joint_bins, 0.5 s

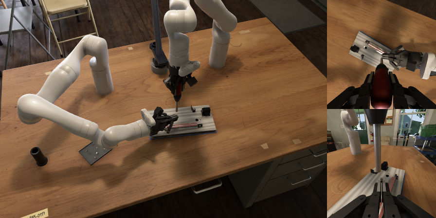R joints -42 90 -66 103 2 41 108, 427 -74 92, -25 93 -27, 97 26 0, 2. L joints 80 41 66 73 -37 87 -38, 416 -53 273, 1 1 -100, 32 -95 -1, 32. Camera 1155 -357 1109, -60 20 -77, 31 95 0

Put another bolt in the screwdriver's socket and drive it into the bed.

128 128 128 128 128 128 128 1 128 128 128 128 128 128 128 0
